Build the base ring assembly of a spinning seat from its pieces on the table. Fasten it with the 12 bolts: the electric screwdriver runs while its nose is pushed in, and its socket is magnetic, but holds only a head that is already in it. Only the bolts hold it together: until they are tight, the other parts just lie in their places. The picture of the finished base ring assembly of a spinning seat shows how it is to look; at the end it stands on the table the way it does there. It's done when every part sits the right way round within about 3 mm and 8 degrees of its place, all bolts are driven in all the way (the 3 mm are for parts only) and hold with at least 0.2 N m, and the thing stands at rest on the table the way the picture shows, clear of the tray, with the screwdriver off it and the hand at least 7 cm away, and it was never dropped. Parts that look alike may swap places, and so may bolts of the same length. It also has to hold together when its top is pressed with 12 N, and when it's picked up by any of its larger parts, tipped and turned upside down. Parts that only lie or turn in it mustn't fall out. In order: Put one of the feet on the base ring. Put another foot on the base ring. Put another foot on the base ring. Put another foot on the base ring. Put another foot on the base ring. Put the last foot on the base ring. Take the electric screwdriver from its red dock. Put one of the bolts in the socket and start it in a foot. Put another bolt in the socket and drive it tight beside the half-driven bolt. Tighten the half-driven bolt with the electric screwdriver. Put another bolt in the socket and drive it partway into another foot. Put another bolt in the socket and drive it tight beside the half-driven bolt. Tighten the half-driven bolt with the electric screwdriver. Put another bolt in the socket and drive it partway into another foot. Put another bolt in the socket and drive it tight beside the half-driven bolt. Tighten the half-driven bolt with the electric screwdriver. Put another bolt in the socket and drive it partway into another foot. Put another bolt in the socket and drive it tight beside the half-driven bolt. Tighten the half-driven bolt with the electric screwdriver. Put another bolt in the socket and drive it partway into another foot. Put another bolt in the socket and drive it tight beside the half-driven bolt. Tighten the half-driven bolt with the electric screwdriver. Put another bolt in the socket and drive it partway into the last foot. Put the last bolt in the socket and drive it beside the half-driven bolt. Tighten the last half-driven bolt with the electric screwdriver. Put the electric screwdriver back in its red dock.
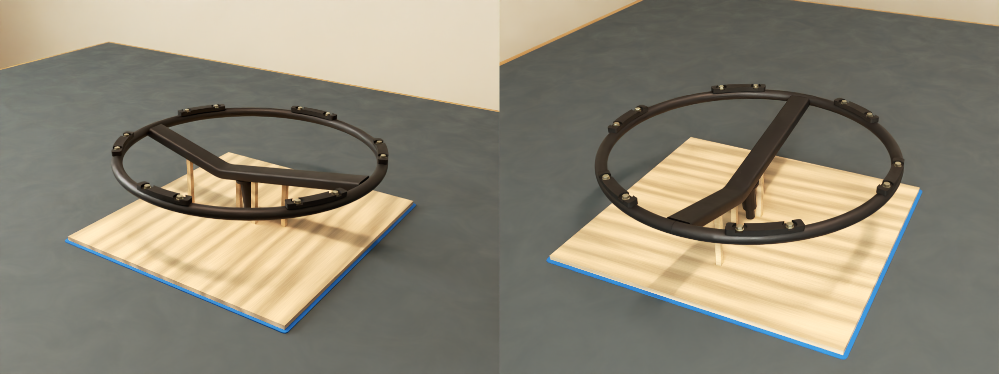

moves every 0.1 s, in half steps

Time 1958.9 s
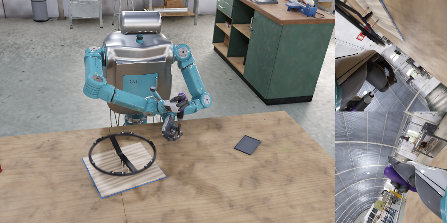C531 R537687593589460522522494403000t567595578i521531575m505528563e424687611 L526740588569497428571488569000t518459606i519446608m506455563e562745687

R500500500 L500500500500504500500
L500500500498516499500
R502502501 L502500501498528499500
R502502501 L504500502498534499500
R502502501 L504500502498536499500
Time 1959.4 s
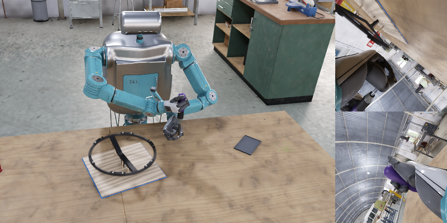C531 R537687593589460522522494403000t567595578i521531575m505528563e425687611 L526740587553496415584488553000t518459606i519446608m506455563e570741690

R500502500 L502500501498536499500
R500502500 L502498501496536498500
L502500501496536498500
R500500500 L502500501498532499500i501504498
L502502501500520500500
